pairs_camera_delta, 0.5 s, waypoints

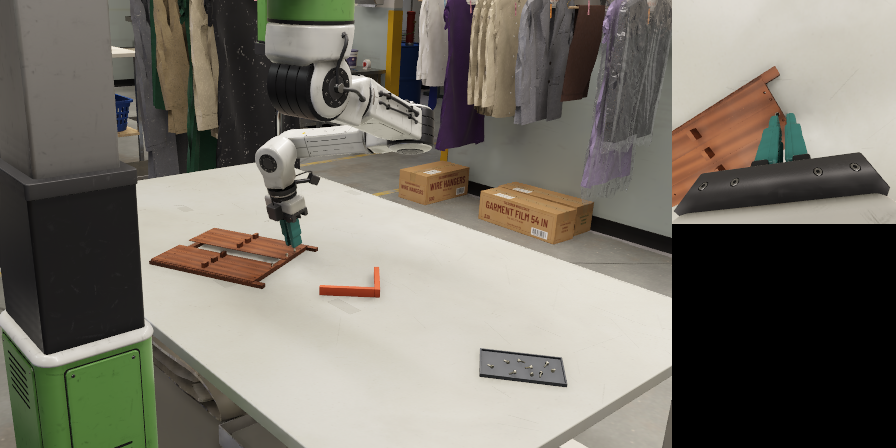R -104 39 1759, 15 86 48, 71 24 -66, 10. Base. Camera 644, 3 -95 -32

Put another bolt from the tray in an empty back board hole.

position x=+115 y=+22 z=-133 rotation rx=-4.5 ry=+27.4 rz=+15.5 | base forward=+0 left=+0 turn_left=+0.0
